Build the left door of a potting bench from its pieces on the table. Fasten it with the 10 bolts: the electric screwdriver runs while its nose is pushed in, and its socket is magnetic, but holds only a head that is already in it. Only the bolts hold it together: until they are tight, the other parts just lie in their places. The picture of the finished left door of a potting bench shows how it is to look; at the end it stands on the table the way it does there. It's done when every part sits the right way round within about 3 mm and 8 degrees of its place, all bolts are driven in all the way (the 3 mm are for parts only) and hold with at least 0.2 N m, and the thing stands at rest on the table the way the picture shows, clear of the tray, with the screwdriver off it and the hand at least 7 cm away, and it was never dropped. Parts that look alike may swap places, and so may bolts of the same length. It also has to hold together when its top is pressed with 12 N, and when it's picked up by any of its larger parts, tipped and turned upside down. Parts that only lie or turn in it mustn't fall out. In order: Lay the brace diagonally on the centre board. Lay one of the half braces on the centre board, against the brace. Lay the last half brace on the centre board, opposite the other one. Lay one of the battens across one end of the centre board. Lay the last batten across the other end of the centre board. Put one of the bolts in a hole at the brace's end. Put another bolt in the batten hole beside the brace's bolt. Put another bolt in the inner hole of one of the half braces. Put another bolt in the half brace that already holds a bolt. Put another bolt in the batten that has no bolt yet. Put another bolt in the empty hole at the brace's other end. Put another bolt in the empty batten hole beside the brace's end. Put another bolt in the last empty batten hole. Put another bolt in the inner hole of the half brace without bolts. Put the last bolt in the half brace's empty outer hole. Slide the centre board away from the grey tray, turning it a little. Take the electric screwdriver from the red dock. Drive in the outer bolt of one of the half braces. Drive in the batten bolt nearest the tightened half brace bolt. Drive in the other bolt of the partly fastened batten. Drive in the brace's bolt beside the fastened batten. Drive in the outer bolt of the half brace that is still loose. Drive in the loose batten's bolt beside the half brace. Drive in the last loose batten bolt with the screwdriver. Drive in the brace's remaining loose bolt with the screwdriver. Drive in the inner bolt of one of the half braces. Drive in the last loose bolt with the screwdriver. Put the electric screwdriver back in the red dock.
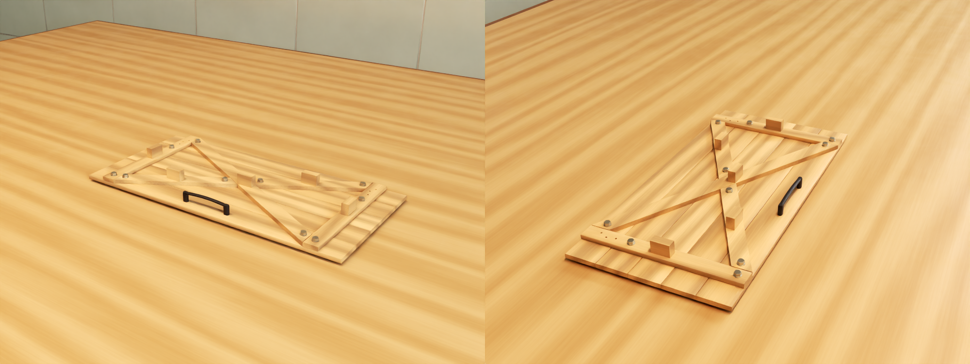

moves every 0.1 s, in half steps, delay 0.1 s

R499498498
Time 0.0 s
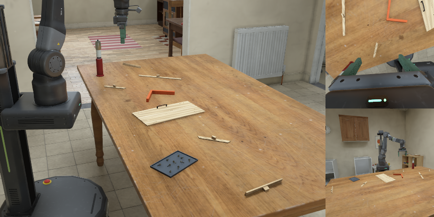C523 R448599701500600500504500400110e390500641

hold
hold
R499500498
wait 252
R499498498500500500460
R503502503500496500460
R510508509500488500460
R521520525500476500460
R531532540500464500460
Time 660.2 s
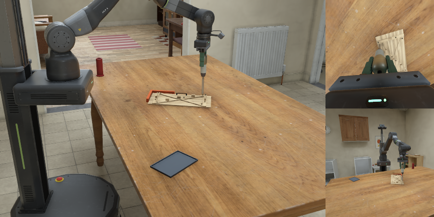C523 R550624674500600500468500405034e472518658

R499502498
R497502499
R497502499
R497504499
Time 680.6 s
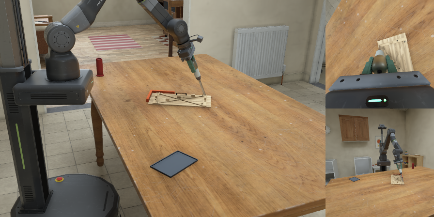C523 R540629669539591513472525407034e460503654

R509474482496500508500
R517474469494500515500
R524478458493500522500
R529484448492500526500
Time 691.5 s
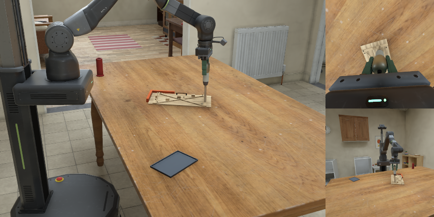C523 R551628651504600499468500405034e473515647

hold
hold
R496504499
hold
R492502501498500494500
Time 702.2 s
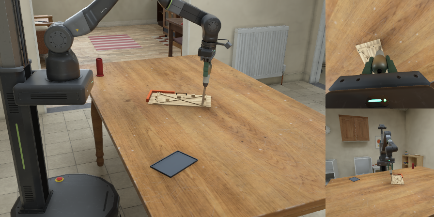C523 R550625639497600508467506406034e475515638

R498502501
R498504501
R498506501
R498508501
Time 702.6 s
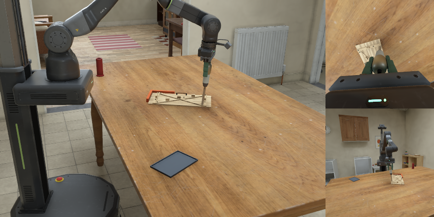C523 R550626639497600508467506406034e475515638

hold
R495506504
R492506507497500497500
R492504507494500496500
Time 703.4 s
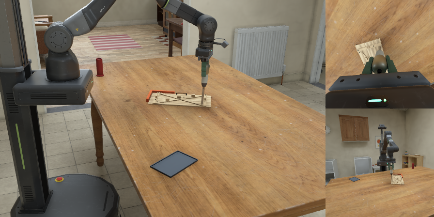C523 R548626641501600504467504406034e474513640

R491504505496500495500
R491504505494500496500
R492504507494500496500
R491504505494500496500
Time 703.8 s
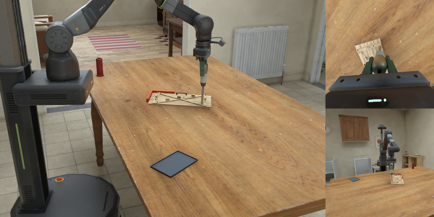C523 R547626642504600500467501405034e472511642

R494504502
R497506499499500498500
hold
R497506499
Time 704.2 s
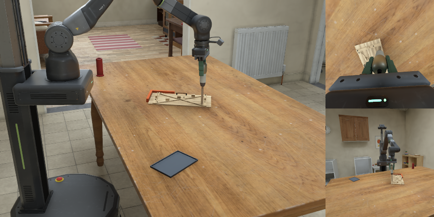C523 R546626643506600498467500405034e471510643

hold
R497506499
hold
R497506499
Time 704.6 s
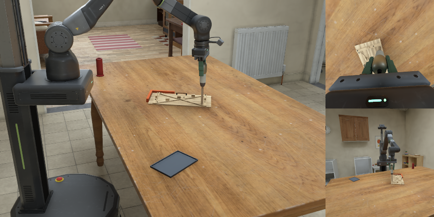C523 R546627643506600498467500405034e471510643

hold
R497506499
hold
R497508499
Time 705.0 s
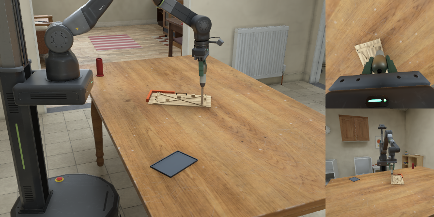C523 R546627643506600498467500405034e471510643

hold
hold
hold
R497508499
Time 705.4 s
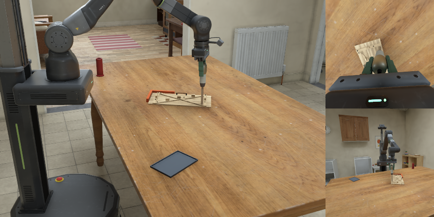C523 R546627643506600498467500405034e471510643

hold
R497506499
hold
R496506499
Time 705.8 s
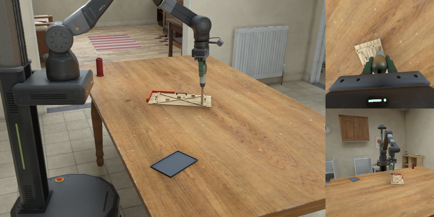C523 R546627643506600498468500405034e471511643

hold
R497506499
R497508499
hold
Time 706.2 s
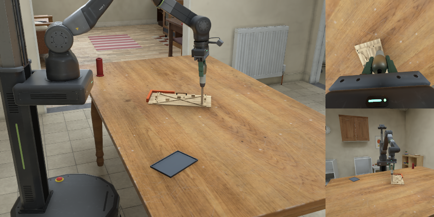C523 R546627643506600498468501405034e471510643

R497508499
hold
hold
hold
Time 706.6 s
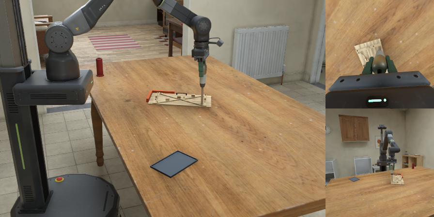C523 R546627643506600498468501405034e471511643

hold
hold
R497508499
hold
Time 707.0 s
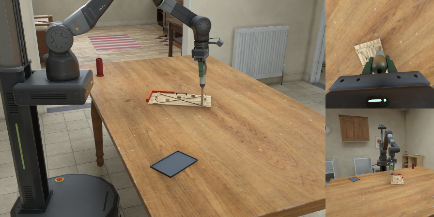C523 R546627643506600498468501405034e471511643

hold
R498508501
hold
R497510499
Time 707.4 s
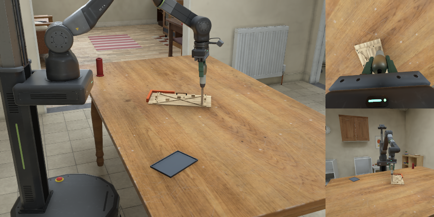C523 R546628643506600498468500405034e471511643

hold
hold
hold
R496508499
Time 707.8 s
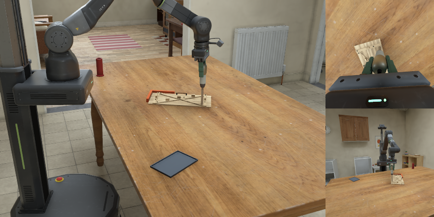C523 R546628643506600498468500405034e471511643

hold
hold
R497508499
hold
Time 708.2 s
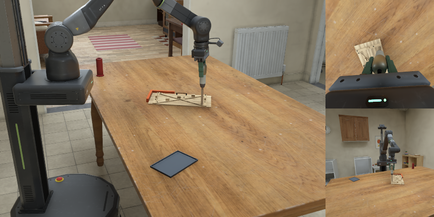C523 R546628643506600498468500405034e471511643

hold
hold
hold
R496506499
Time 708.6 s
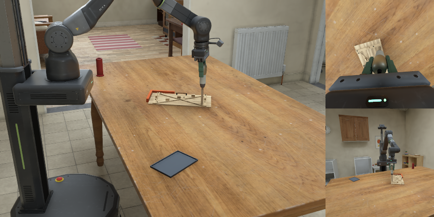C523 R546628643506600498468500405034e471511643

R492504503497500497500
R485502507493500492500
R477502514489500485500
R472506518485500482500
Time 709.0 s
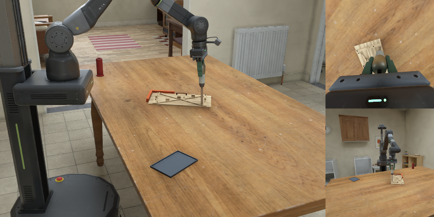C523 R545627644511599495467499405034e469509644

R470510519483500481500
R469510519483500482500
R469512519486500484500
R470512519489500485500
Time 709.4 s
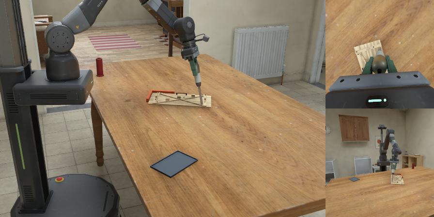C523 R539628649528594482467492406034e463505651

R476510517490500489500
R479508513493500492500
R484506508499500496500
R490500501
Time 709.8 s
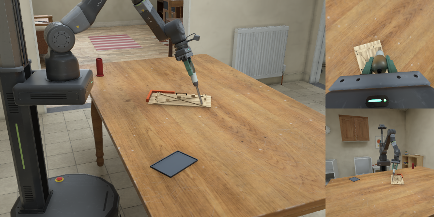C523 R535630652537589474465487407034e461504655

R494494500
R496490499
R496484501501500502500
R494478506504500505500
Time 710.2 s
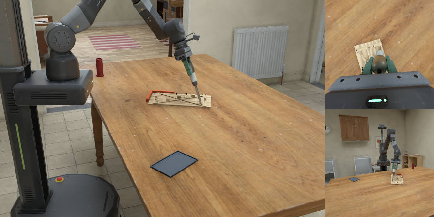C523 R534629652536590476465489407034e460503655

R488474515508500510500
R486474522511500515500
R480478528515500520500
R477482533519500525500
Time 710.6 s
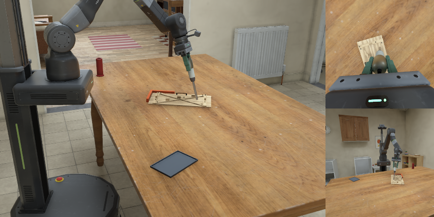C523 R532624656527594482466492406034e457500655

R477486531519500525500
R477490527518500523500
R482494521514500516500
R486498513510500511500
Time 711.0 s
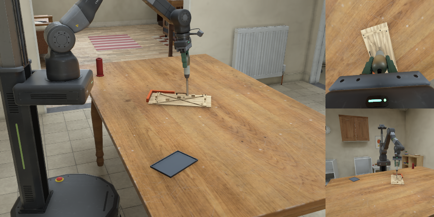C523 R528622663511599495467499405034e456499654

R491500505504500507500
R498500501
R497500499
hold
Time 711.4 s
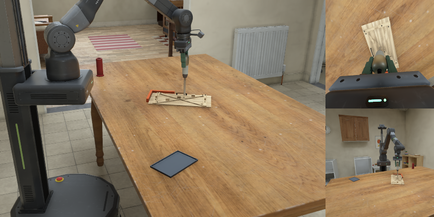C523 R527623664506600498467500405034e457500653

hold
hold
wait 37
R499498498503500501500
R502498495503500503500
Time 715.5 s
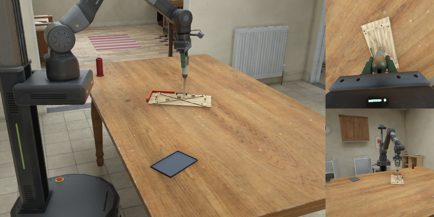C523 R526623664506600498467500405034e457500654

R506500492503500503500
R506502492504500505500
R504502492506500504500
R504500492506500504500
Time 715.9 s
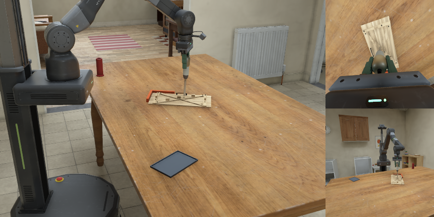C523 R528624663503600501467502406034e459501652

R506498492504500505500
R506498492504500505500
R506500494504500505500
R506500492504500505500
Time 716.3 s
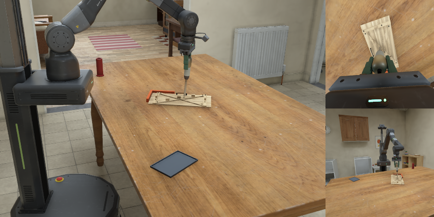C523 R529624661499600504467504406034e461503651

R504502494503500503500
R501502496
R497502499
R497502499
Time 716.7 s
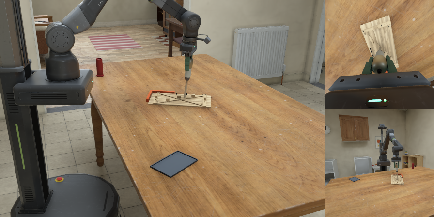C523 R530625661497600506467504406034e463504650

R498504501
R496506501
R496506499
R496506499
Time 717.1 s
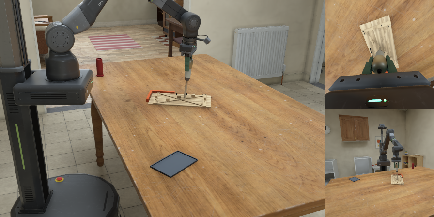C523 R530626661498600505467504406034e464505650

R496508499501500502500
hold
R494506502502500499500
R492506503498500494500
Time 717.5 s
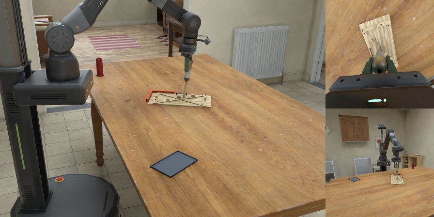C523 R530626661496600506467504406034e464505650

R489506504496500493500
R487502506494500494500
R489502504496500495500
R489504504496500495500
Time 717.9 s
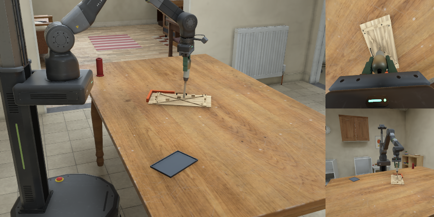C523 R528626662501600503468503405034e462504651

R489504506496500495500
R487504506496500495500
R487504506496500495500
R487504506496500495500
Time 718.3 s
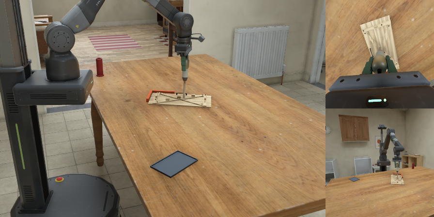C523 R527626663505600500468502405034e460502653

R487504506497500497500
R492506503499500498500
hold
R497506499
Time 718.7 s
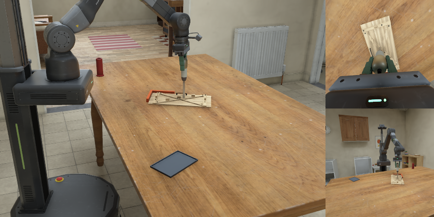C523 R525626664509600497468500405034e458501655

hold
R497506497
hold
hold
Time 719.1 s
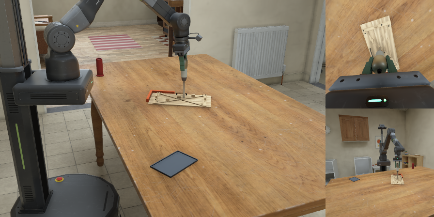C523 R525627664508600498468500405034e458501655

R497506499
hold
hold
R497506497
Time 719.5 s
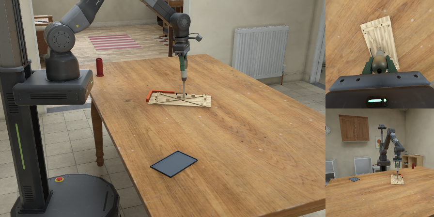C523 R525627664508600498468500405034e458501655

hold
hold
R497506499
hold
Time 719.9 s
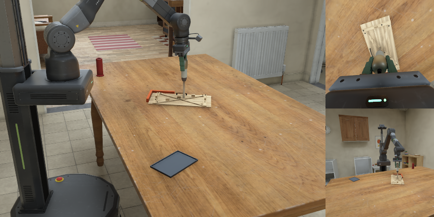C523 R525627664508600498468501405034e458501654

hold
R497506497
hold
R499506496
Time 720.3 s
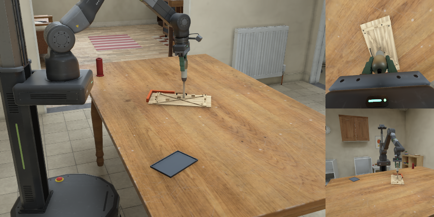C523 R525627664508600498468501405034e458502655

hold
hold
R497506499
hold
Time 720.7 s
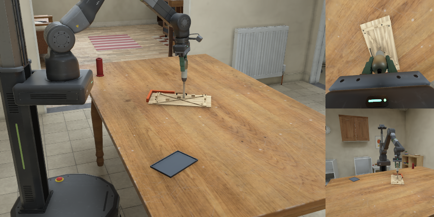C523 R526627664508600498468501405034e459502654

hold
hold
R497506497
hold
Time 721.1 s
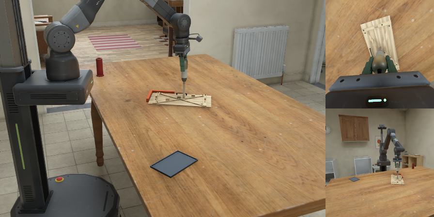C523 R526627664508600498469500405034e459502655

hold
R497506499500502500500
hold
hold
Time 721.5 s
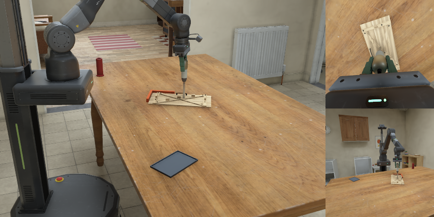C523 R526628664508600498468501405034e459502655

hold
R497508497
hold
hold
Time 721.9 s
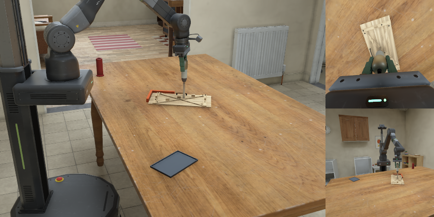C523 R526628664508600498468501405034e459502655

R497508499
hold
hold
R499508496
hold
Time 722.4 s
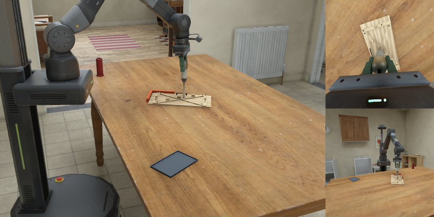C523 R526628664508600498468501405034e459502655

hold
hold
hold
hold
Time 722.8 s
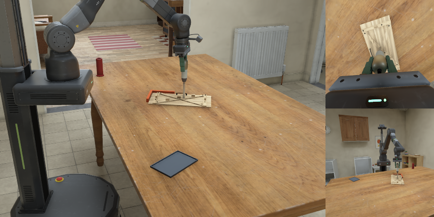C523 R526628664508600498468501405034e459502655

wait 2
R497506499
R499504498
R506502498499500504500
R513500495501500510500
R521502495503500516500
R530502494503500522500
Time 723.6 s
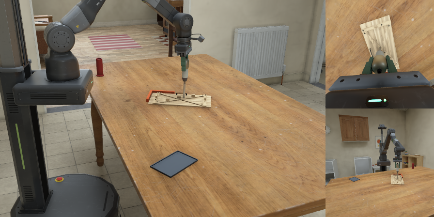C523 R527627664504600498468499405034e461503654

R533504493504500524500
R533506491504500524500
R529508492503500520500
R528510495503500520500
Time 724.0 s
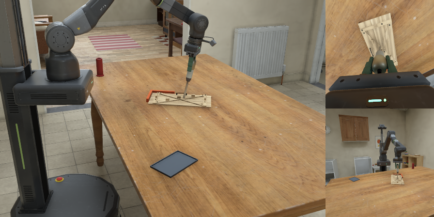C523 R533627663486599501468496405034e470513653

R524510496501500516500
R520510495500500513500
R511504494500500506500
R503498497
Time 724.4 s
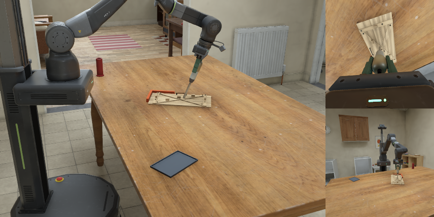C523 R540629662469595503469493405034e479525652

R499492496
R499488496499500496500
R490482497499500496500
R483478499499500492500
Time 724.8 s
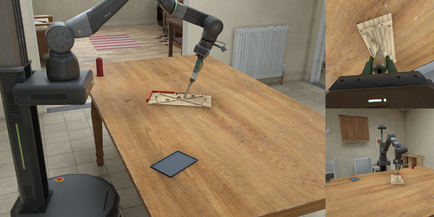C523 R540628662469595503469493405034e479525652

R472474499499500485500
R461476496497500480500
R447480493495500474500
R438484492496500470500
